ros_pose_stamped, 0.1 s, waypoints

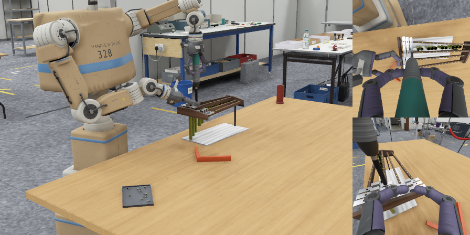R 400 150 180, 63 65 -42, 72 -70 0, 10, tips 0 -13 130, 0 13 130. L 368 214 288, 0 0 -100, 35 94 0, 24, tips 0 22 129, 0 -19 129. Base. Camera 1088 -1554 640, -40 87 -27, 91 41 -3
right_pose: {position: {x: 0.3996, y: 0.1503, z: 0.1795}, orientation: {x: -0.775, y: -0.328, z: -0.498, w: 0.211}}
right_gripper: {position: 0.0095}
right_thumb: {thumb_x: 0.0000, thumb_y: -0.0131, thumb_z: 0.1297}
right_index: {index_x: 0.0000, index_y: 0.0130, index_z: 0.1304}
left_pose: {position: {x: 0.3677, y: 0.2140, z: 0.2877}, orientation: {x: -0.179, y: -0.984, z: 0.000, w: 0.001}}
left_gripper: {position: 0.0241}
left_thumb: {thumb_x: 0.0000, thumb_y: 0.0221, thumb_z: 0.1289}
left_index: {index_x: 0.0000, index_y: -0.0186, index_z: 0.1291}
base: {forward: 0.0000, left: 0.0000, turn_left: 0.000}

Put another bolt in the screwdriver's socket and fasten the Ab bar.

right_pose: {position: {x: 0.4006, y: 0.1509, z: 0.1791}, orientation: {x: -0.770, y: -0.333, z: -0.501, w: 0.212}}
right_gripper: {position: 0.0096}
right_thumb: {thumb_x: 0.0000, thumb_y: -0.0128, thumb_z: 0.1298}
right_index: {index_x: 0.0000, index_y: 0.0130, index_z: 0.1303}
left_pose: {position: {x: 0.3677, y: 0.2157, z: 0.2773}, orientation: {x: -0.181, y: -0.984, z: -0.002, w: 0.002}}
left_gripper: {position: 0.0089}
left_thumb: {thumb_x: 0.0000, thumb_y: 0.0084, thumb_z: 0.1233}
left_index: {index_x: 0.0000, index_y: 0.0022, index_z: 0.1173}
base: {forward: 0.0000, left: -0.0001, turn_left: 0.000}
